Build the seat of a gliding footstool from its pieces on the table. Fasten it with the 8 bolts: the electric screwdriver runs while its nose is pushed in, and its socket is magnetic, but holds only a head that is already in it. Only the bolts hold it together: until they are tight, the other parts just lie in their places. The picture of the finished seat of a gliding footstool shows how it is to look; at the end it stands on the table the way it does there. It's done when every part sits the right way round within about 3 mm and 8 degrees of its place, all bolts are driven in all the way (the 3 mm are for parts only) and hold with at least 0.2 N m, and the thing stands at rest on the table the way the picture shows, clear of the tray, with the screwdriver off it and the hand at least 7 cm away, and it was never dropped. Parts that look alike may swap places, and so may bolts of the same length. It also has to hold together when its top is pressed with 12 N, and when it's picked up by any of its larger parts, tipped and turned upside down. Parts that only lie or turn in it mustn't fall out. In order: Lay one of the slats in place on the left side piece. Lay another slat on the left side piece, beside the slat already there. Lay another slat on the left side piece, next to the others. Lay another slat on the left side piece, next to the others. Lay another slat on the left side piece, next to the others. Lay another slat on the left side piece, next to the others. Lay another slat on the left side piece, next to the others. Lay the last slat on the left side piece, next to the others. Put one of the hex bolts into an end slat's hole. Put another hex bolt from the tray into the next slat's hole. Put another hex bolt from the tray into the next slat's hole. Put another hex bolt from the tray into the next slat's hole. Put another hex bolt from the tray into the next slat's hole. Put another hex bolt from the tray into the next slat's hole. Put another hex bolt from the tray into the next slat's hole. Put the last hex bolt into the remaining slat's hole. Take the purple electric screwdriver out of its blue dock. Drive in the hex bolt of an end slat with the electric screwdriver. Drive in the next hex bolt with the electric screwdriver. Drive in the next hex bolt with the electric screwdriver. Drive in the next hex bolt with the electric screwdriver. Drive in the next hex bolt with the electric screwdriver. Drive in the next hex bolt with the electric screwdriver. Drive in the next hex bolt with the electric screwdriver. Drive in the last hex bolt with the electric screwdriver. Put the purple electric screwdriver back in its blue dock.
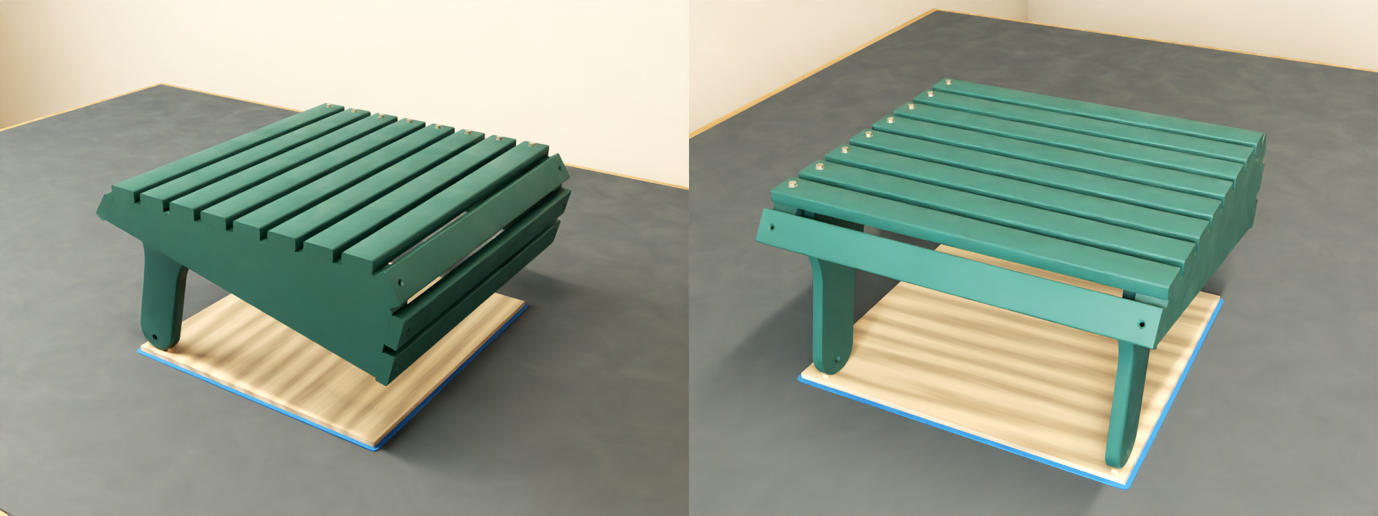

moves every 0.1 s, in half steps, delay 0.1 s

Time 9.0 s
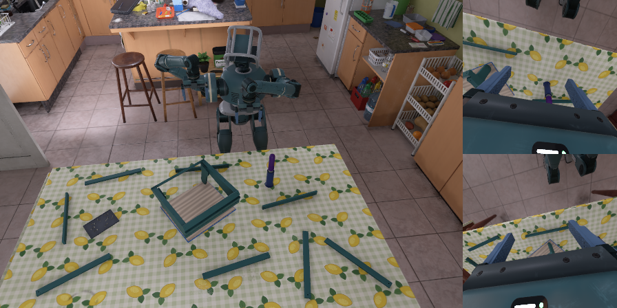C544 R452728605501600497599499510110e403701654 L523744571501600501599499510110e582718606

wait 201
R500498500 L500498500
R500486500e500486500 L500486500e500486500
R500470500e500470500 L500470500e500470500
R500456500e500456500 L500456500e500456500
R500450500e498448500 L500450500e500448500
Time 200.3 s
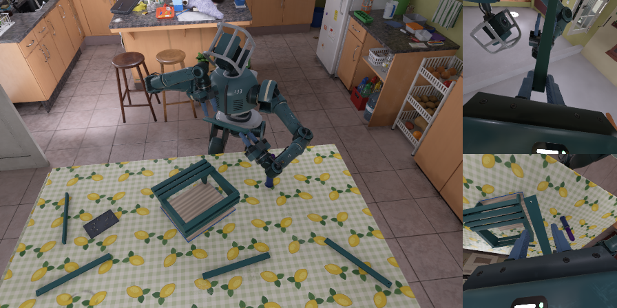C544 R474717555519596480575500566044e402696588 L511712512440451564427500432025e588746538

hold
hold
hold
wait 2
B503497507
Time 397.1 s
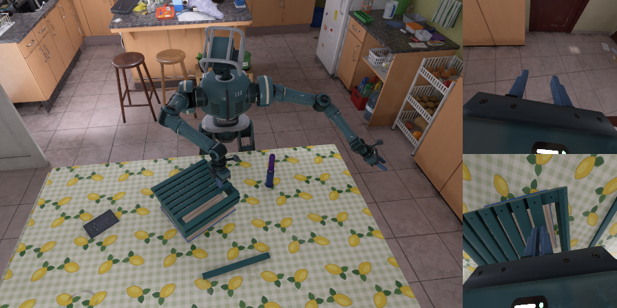C544 R487767481498600497563499422005e428702529 L713803540580556479476499403046e625740604

hold
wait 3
B499500499
B493499495
B482497488
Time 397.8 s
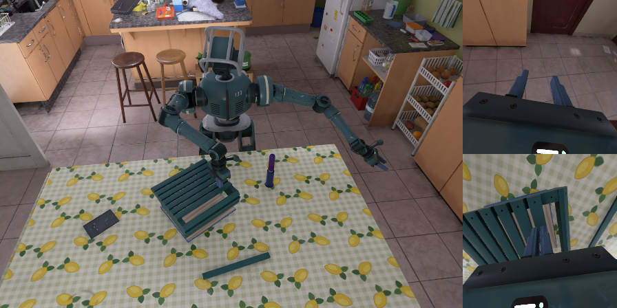C544 R487767481498600497563499422005e428702529 L713803540581556481477499403046e625741604

B469495480
B457494472
B448493466
B442493462
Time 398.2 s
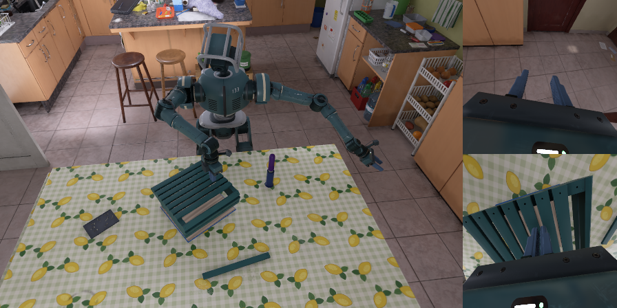C544 R476767494498600498558499419005e420702545 L705803540579556476472499404046e621741608

B438492460
B438492459
B441493461
B447494465
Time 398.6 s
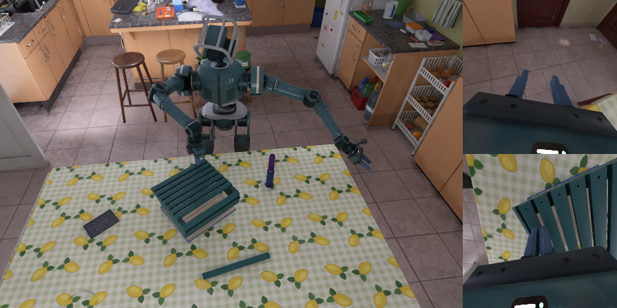C544 R456767523498600498548499412005e407702580 L689803541576556467460499408046e613741619

B456494470
B466495477
B478497485
B491499493
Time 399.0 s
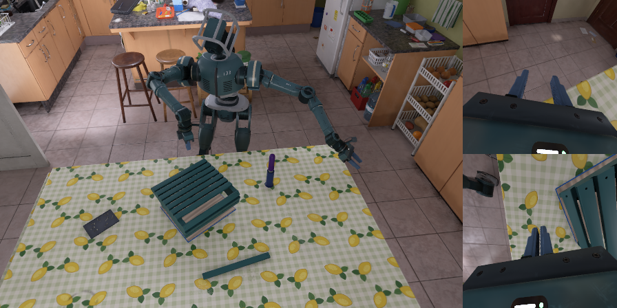C544 R443767547498600498540499408005e399702608 L677803543572556460452499412046e608741627

B498501498
B499504498
B496507495
B493510492
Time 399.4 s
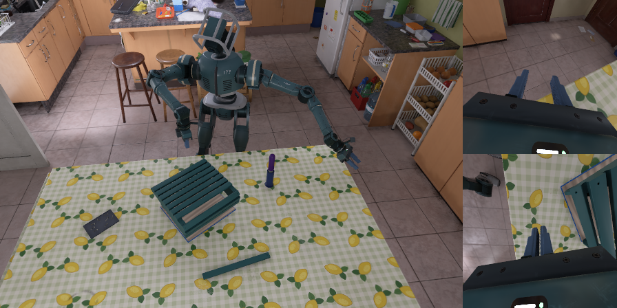C544 R442767550498600498538499408005e399702612 L675803542572556459451499413046e609741628

B490513489
B489516487
B487519485
B486521484
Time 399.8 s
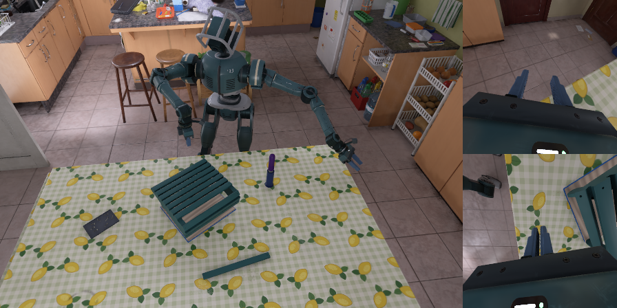C544 R444767554498600498535499406005e403702617 L677803539570556456448499415046e613741627

B484524482
B483526479
B481528477
B480530476
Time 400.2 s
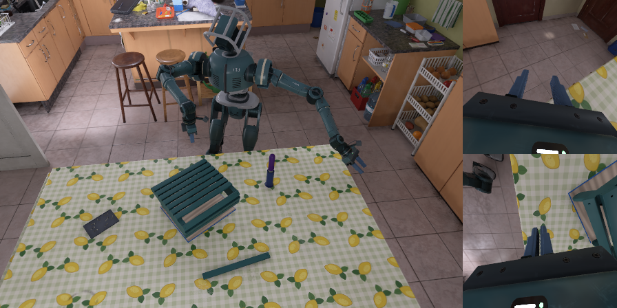C544 R448767561498600498530499405005e411702627 L680803533568556453443499418046e621741624

B479533475
B478535474
B477536472
B477537471
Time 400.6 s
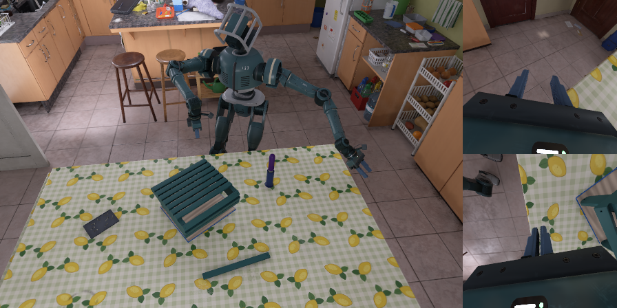C544 R455767570498600498523499403005e423702638 L684803525564556447437499422046e632741620

B476538470
B475539470
B475539470
B475539469
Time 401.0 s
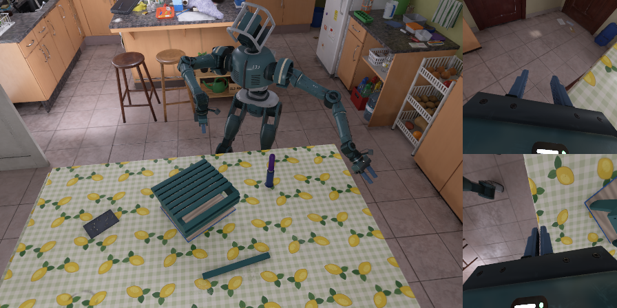C544 R463767580497600498514499401005e438702651 L688803514559556442430499428046e644741613

B474540469
B474540469
B475539470
B476538470
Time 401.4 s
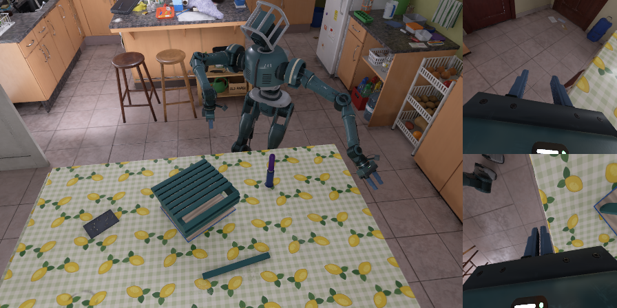C544 R474767590497600499504499400005e455702663 L690803503553556437424499435046e657741606

B476538470
B476537471
B477535473
B479534474
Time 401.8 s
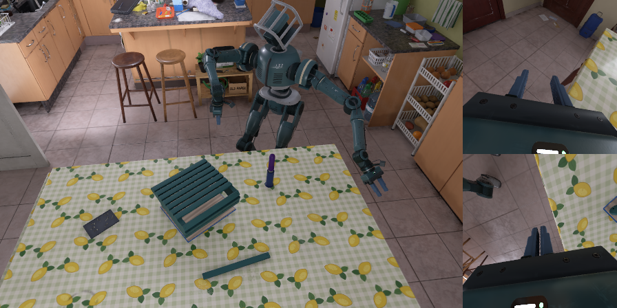C544 R484767598497600499495499400005e472702673 L692803492547556432418499442046e668741597

B480532475
B481530477
B482528478
B483525480
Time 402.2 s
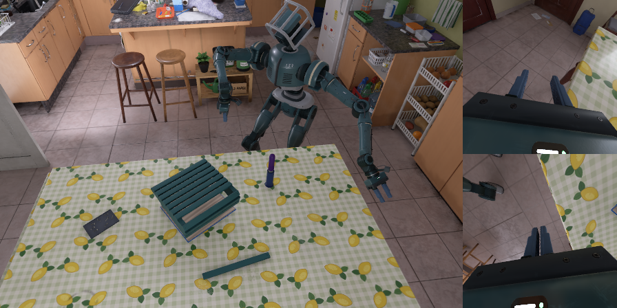C544 R493767604497600499487499401005e487702679 L692803482542556429414499449046e677741589

B484523482
B486520484
B489518486
B491515488
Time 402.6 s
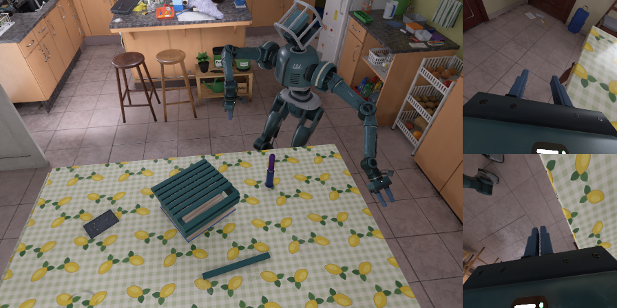C544 R500767609497600499482499402005e498702684 L692803475538556426411499454046e683741583

B492512491
B493509493
B496506495
B498503497
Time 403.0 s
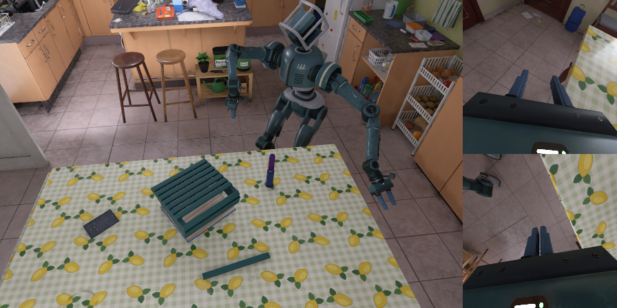C544 R504767610497600499479499402005e504702686 L692803472535556425410499457046e686741580

B497501498
B492503495
B485506490
B477510484
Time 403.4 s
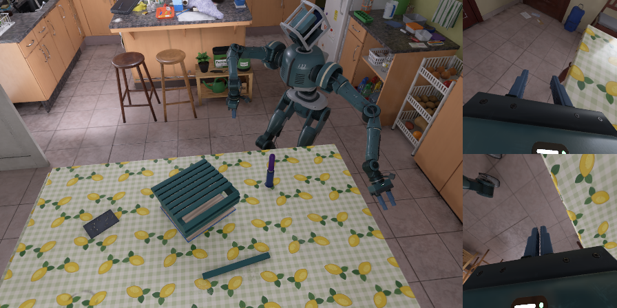C544 R505767612497600500478499403005e506702688 L692803471535556425409499458046e687741580

B470513479
B464516474
B458519470
B452521466
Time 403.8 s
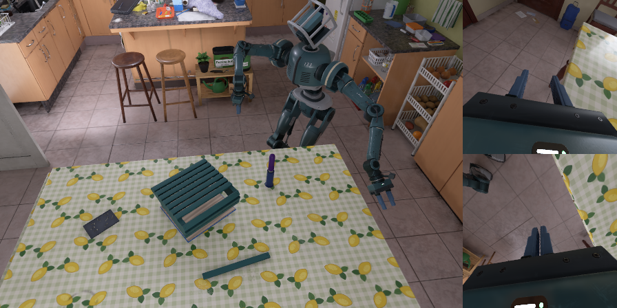C544 R513767624497600500472499404005e519702699 L691803471530556423407499463046e692741580

B447523463
B443525460
B441527458
B439528456
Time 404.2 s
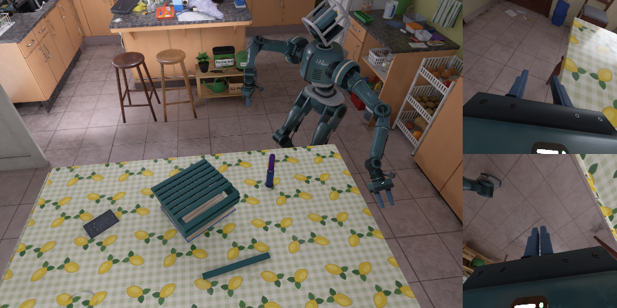C544 R529767644497600500461499408005e544702718 L689803472521556420404499474046e702741580

B437529455
B436529454
B437529455
B438528456
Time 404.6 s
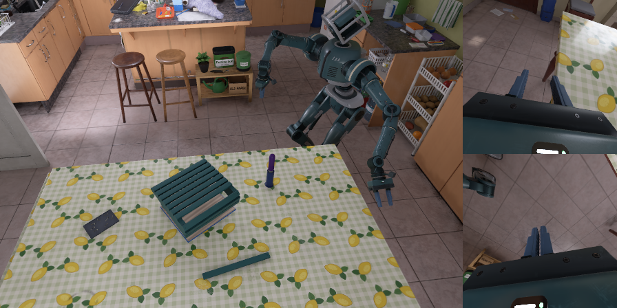C544 R552767665497600500449499414005e576702737 L687803474510556418401499487046e715741578

B440527457
B443526459
B447524462
B451522465
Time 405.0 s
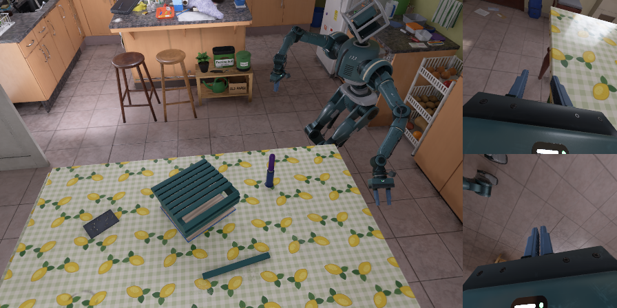C544 R577767683497600501438499421005e610702750 L685803475499556417400499501046e726741575

B456519469
B462516473
B469513478
B476511483
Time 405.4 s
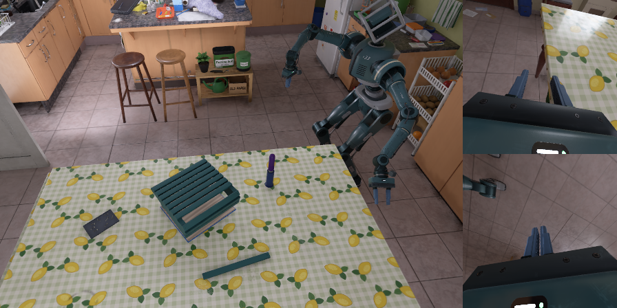C544 R596767693497600501431499428005e636702758 L683803477491556418401499510046e735741572

B483507488
B490504493
hold
B499502498
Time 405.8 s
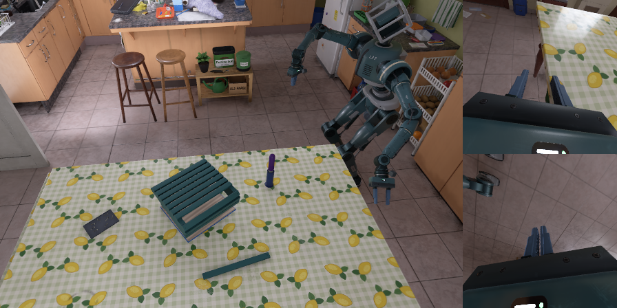C544 R605767697497600501428499431005e647702760 L683803477488556418401499514046e738741571

B499504497
B499508495
B498511494
B497513492
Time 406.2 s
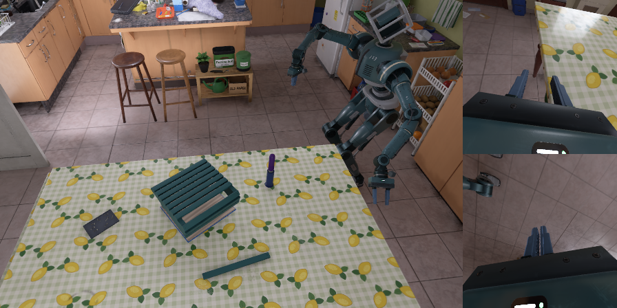C544 R605767697497600501427499431005e648702759 L681803476487556418401499515046e737741569

B497515491
B497518489
B496520487
B495523486
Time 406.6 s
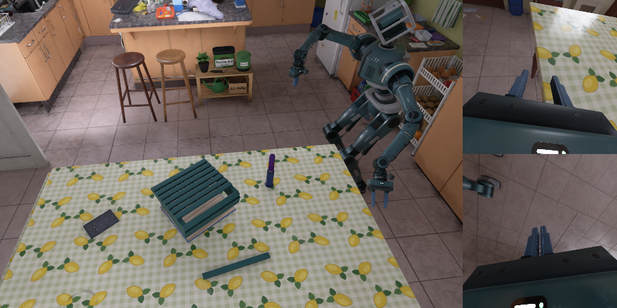C544 R607767694497600501425499433005e652702755 L677803471485556419402499518046e736741563

B495525485
B496527483
B495529482
B495531481
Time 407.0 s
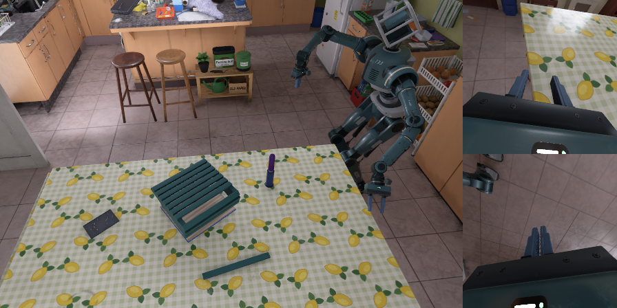C544 R611767690497600501422499437005e658702749 L670803464481556419403499522046e733741553

B494532480
B494533479
B494535478
B494537478
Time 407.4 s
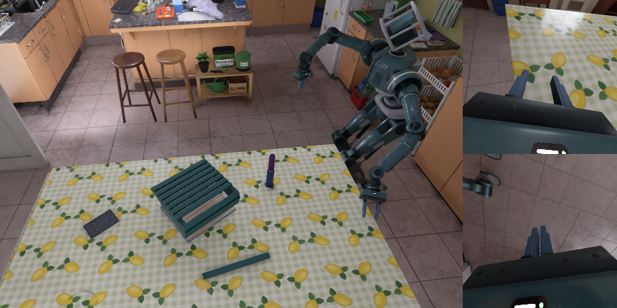C544 R615767685497600502419499442005e665702741 L660803456476556421404499528046e728741540

B494538477
B493538476
B493538476
B493539476
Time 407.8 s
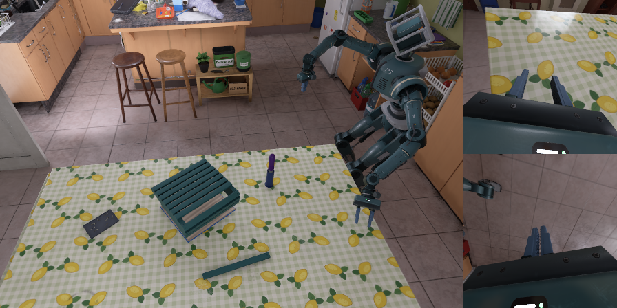C544 R619767678498600502415499448005e674702730 L648803446470556423406499535046e722741526

B494540475
B494540475
B493540476
B493539476
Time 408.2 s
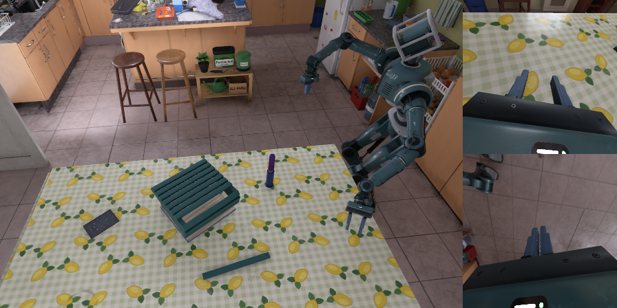C544 R623767671498600502411499454005e681702719 L635803438465556425409499542046e714741511

B493538476
B494538476
B494537477
B494536478
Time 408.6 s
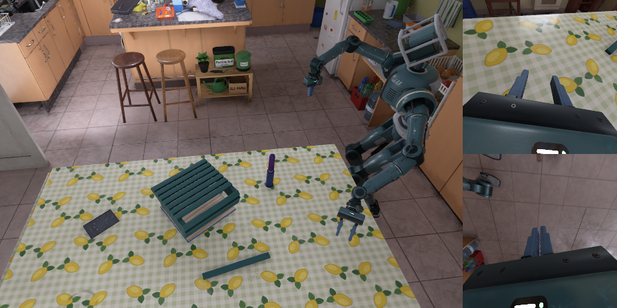C544 R626767664498600502408499461005e688702707 L621803430459556428413499549046e706741498

B494535479
B494534479
B494532480
B494530481
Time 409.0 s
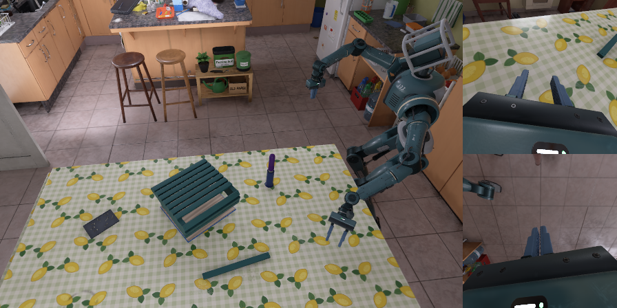C544 R629767657498600502406499467005e693702696 L608803424455556431416499554046e697741486

B495528482
B496526484
B496524485
B496522486
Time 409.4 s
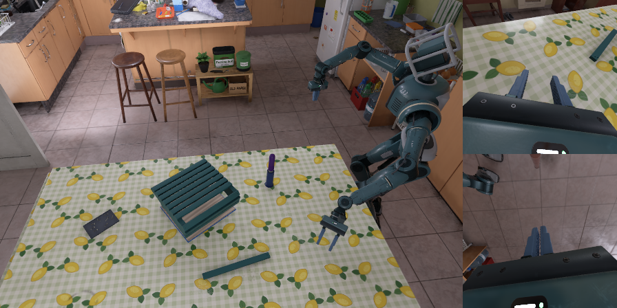C544 R631767651498600502404499472005e697702687 L597803420451556433419499559046e689741476

B496520488
B497518490
B497515491
B498512492
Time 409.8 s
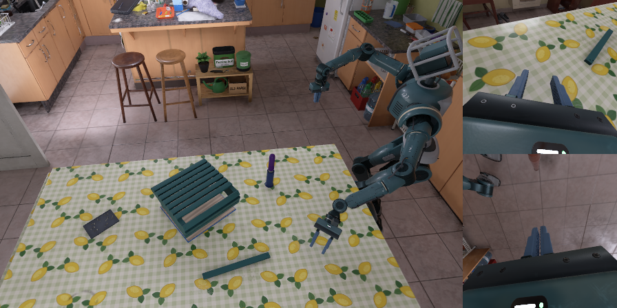C544 R632767647498600503403499476005e700702680 L589803417448556435421499562046e684741470

B498509494
B499507496
B499504498
B499502499
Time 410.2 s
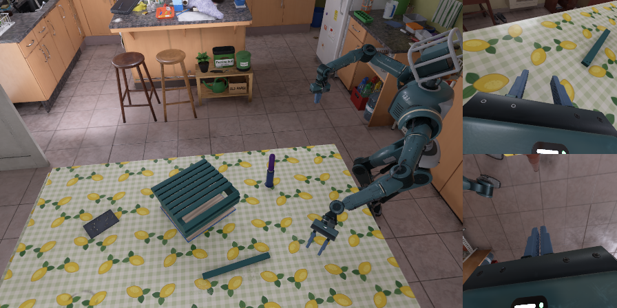C544 R632767645498600503402499478005e701702676 L585803416447556436423499563046e681741467

B498502498
B495505495
B491509492
B488513489
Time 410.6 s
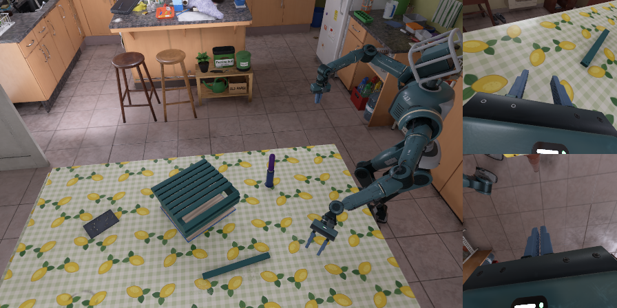C544 R633767644498600502402499479005e702702675 L585803416447556437423499564046e681741466

B485517486
B482520484
B479523481
B476526479
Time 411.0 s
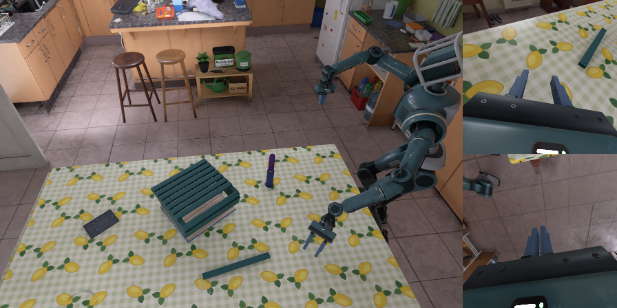C544 R639767640498600503402499483005e709702668 L581803414444556439426499567046e679741460

B473528476
B471530474
B470533473
B469535471
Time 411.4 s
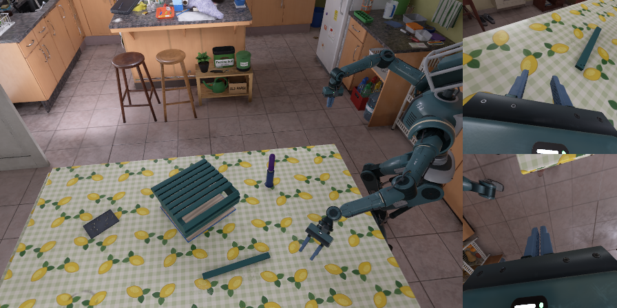C544 R650767633499600503401499490005e722702656 L576803411440556443431499572046e677741450

B467537470
B465538469
B465539468
B465539467
